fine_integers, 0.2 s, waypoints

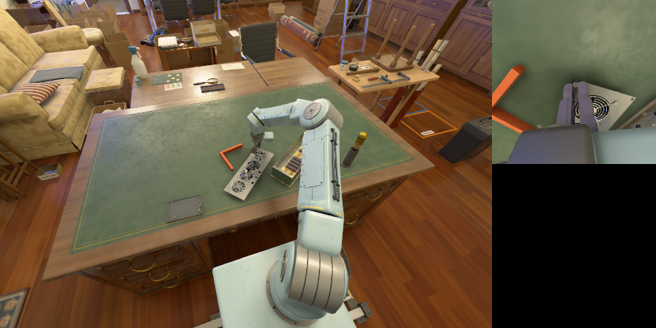R 699 -114 803, 16 -5 -99, -29 -96 0, 6. Base. Camera 13 161 1525, 62 -20 -76, -30 -95 0
69948,-11362,80254,30692,-4593,2539,582,0,0,0

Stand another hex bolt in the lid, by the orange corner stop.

69750,-11417,79889,30709,-4490,2432,2001,0,20,-1
